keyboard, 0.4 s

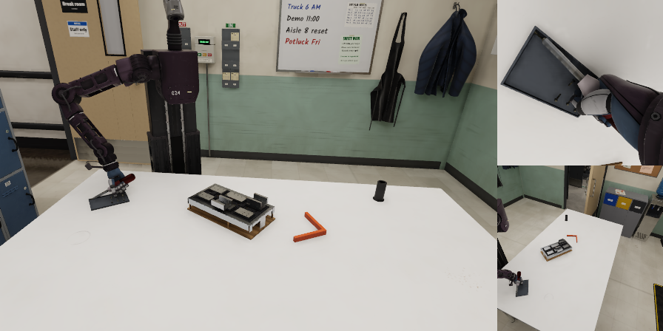R -532 647 1114, 49 54 -69, -7 81 58, 0, tips 30 54 86, 16 29 61, 4 28 61, -7 23 58, -18 23 57. Base. Camera 671, 1 41 91, 100 -2 0

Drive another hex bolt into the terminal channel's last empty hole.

> a2 s2 k3 e1 thumb 1 0 0 middle 0 0 1
